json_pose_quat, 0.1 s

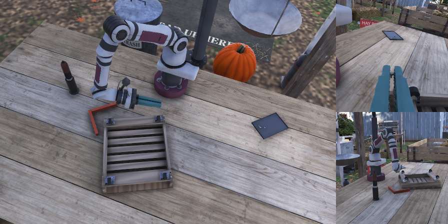R 219 11 127, -31 92 -24, 94 34 10, 6. Camera 806 200 986, -54 -13 -83, -33 94 7
{"arm": {"position": [0.219, 0.011, 0.127], "rotation": [0.484, -0.427, -0.660, -0.385], "gripper": 0.006}}

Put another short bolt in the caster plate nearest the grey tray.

{"arm": {"position": [0.238, -0.006, 0.115], "rotation": [0.465, -0.497, -0.615, -0.398], "gripper": 0.000}}
